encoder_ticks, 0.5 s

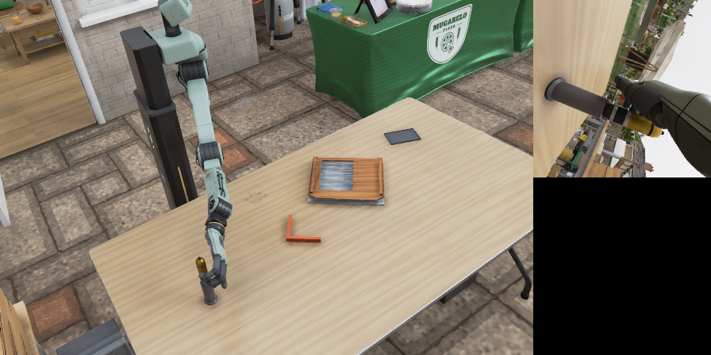R joints 107 52 46 -47 -28 -30, -293 -833 143, -92 -25 -29, 25 -97 5, 0, tips 79 115 96, 30 97 126, 6 101 133, -17 94 126. Torso joints 483. Base. Camera -449 -1860 1331, 31 71 -63, 88 -47 -10
3263,2636,2568,1516,1734,1706,0,79,115,96,30,97,126,6,101,133,-17,94,126,483,0,0,2048

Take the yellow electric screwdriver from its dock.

3284,2622,2601,1610,1718,1601,1,80,114,95,30,97,126,6,101,133,-17,94,126,483,0,0,2048
